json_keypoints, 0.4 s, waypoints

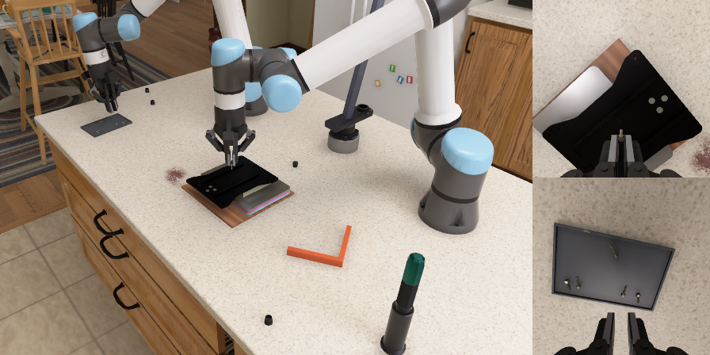R 513 -603 82, -5 15 -99, -95 -31 1, 13. L 450 -1 140, 0 -1 -100, 77 -64 0, 5. Camera 1036 817 761, -54 -62 -57, -76 65 1
{"right": {"points": [519.5, -620.5, 200.7, 528.8, -597.6, 82.1, 497.4, -607.8, 82.2]}, "left": {"points": [450.4, -0.1, 259.5, 459.9, -8.9, 139.6, 440.6, 7.2, 139.5]}}

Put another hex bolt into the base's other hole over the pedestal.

{"right": {"points": [512.1, -614.9, 173.9, 523.5, -610.4, 53.8, 499.3, -617.4, 53.9]}, "left": {"points": [436.4, -10.1, 253.6, 445.8, -14.6, 133.6, 427.4, -6.8, 133.6]}}
